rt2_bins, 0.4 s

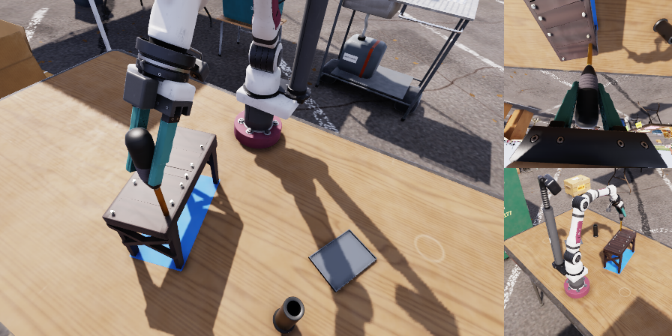R 504 56 327, 50 -2 -86, 4 100 0, 34. Camera 645 293 619, -59 -28 -76, -49 87 7

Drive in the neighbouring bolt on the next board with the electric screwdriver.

0 129 128 128 128 128 128 254
